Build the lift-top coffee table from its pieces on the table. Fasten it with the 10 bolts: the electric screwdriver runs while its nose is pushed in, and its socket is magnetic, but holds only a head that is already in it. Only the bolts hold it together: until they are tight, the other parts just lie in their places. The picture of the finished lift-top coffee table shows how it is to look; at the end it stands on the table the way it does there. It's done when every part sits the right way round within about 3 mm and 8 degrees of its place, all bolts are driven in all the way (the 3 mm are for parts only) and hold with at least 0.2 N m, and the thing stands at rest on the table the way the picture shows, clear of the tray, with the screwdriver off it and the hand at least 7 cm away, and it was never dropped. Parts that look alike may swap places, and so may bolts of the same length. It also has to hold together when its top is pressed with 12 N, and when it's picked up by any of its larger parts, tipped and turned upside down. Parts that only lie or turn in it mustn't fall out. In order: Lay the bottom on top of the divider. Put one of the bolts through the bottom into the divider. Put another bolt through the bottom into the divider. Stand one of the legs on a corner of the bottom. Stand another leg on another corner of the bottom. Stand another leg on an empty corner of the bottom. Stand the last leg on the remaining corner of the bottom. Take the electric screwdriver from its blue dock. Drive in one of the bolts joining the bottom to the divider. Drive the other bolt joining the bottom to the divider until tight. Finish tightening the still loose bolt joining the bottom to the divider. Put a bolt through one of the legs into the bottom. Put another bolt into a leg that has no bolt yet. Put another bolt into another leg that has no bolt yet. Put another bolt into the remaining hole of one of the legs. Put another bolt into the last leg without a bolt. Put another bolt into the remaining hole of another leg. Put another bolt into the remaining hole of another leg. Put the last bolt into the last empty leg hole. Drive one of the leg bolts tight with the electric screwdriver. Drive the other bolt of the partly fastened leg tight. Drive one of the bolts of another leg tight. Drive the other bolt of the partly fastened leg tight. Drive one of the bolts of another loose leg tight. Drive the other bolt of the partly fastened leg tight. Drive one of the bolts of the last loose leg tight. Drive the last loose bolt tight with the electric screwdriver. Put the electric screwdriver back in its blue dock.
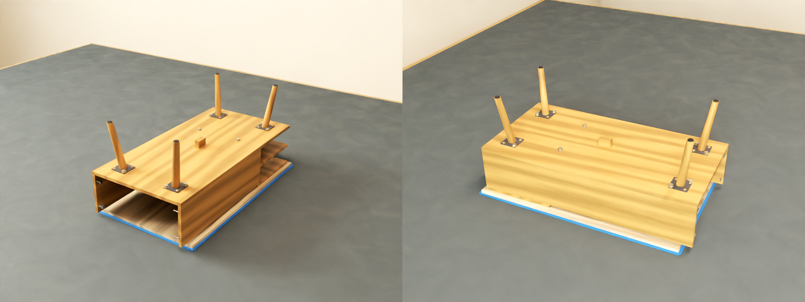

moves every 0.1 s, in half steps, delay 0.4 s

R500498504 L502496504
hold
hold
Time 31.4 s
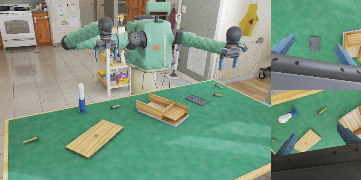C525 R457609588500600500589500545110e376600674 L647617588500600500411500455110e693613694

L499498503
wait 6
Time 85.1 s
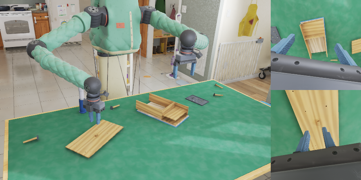C525 R449672507500600500587500451035e352592586 L571617549500600500411500454110e619588664

hold
hold
hold
hold
hold
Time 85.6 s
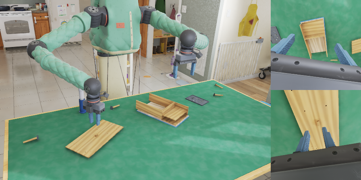C525 R449672506500600499587499451035e352592586 L571617549500600500411500454110e619588664

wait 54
R502496504500500500503
R502502504
R501512502500500500494
R504528498e530514488
R507542497501500502487
R506552495
R505558497
R504548498
R501532502
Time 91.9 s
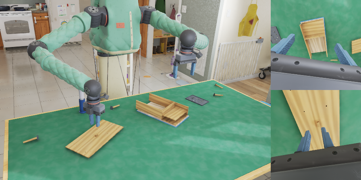C525 R449676506500600500587499451029e353593586 L571617549500600500411500454110e619588664

R499518503
R499506503
R501500502
hold
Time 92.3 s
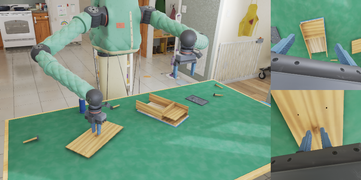C525 R451689505500600500587501451025e358598585 L571617549500600500411500454110e619588664

hold
R501496502500500500475
hold
hold
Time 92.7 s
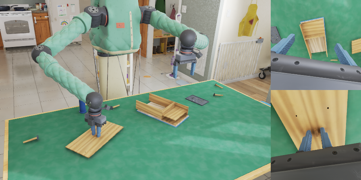C525 R450691505500600500587500451025e358599585 L571617549500600500411500454110e619588664

hold
hold
hold
hold
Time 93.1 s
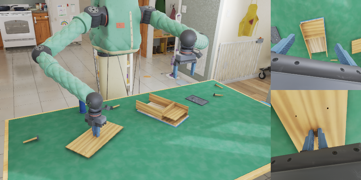C525 R451691505500600500587500451007e358599585 L571617549500600500411500454110e619588664

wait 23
R502492504
R502484504
R502472504500502500500
R505458506500506500500
R515448513500510500500
R527444520500518500500
R541444529500526500500
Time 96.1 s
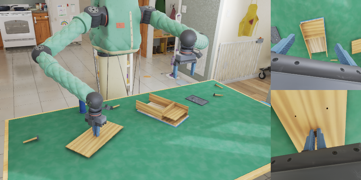C525 R451690505500600500587500451007e358598585 L571617549500600500411500454110e619588664

R558444539500534500500
R570450549500538500500
R581452559500542500500
R585458566500544500500
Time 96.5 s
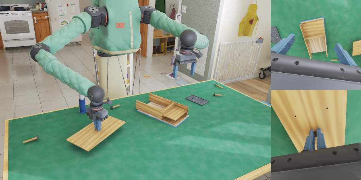C525 R454681507500600500583500444007e357596585 L571617549500600500411500454110e619588664

R588462569500546500500
R589468570500546500500
R590472572500544500500
R591476574500544500500
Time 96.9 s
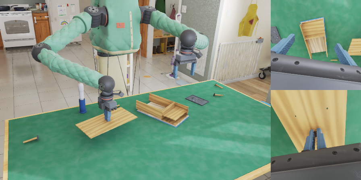C525 R470670518500600500561500421007e362596582 L571617549500600500411500454110e619588664

R596480576500544500500
R594484577500544500500
R597486578500544500500
R592488576500542500500e583528487
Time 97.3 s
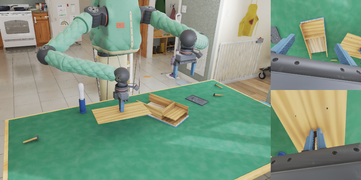C525 R489664533500600500531500405007e372599579 L571617549500600500411500454110e619588664

R589488575500542500500
R588490573500544500500
R588496569500544500500
R589502566499544498500
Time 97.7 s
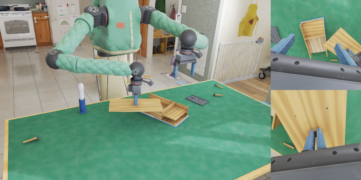C525 R506662547500600500503500400007e383604578 L571617549500600500411500454110e619588664

R585504561499542498500
R574506558500538500500
R564510551500534500500
R552514539500526500500
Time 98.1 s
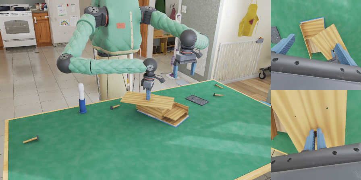C525 R525661562500600501471500404007e400610576 L571617549500600500411500454110e619588663

R535516527500516500500
R520516519499510498500
R510510511
R502504504
